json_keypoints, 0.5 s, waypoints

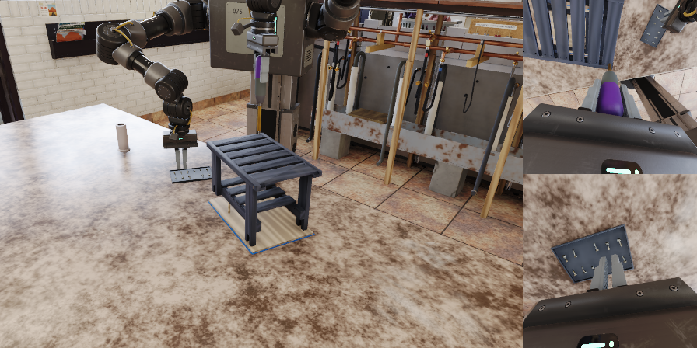R 412 -151 44, 0 0 -100, 55 -83 0, 9. L 407 127 376, 1 -1 -100, -71 -71 0, 33. Base. Camera 1478 518 624, -85 -30 -44, -35 94 3
{"right": {"points": [411.6, -151.4, 164.2, 403.7, -139.0, 44.2, 419.5, -162.9, 44.2]}, "left": {"points": [405.9, 128.6, 496.2, 388.2, 108.7, 376.3, 425.4, 145.8, 376.1]}, "base": [0.0, 0.0, 0.000]}

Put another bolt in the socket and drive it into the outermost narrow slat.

{"right": {"points": [412.0, -151.0, 163.9, 403.9, -138.4, 44.0, 420.1, -162.8, 43.9]}, "left": {"points": [406.9, 128.4, 501.1, 400.1, 120.3, 381.2, 414.3, 134.4, 381.1]}}
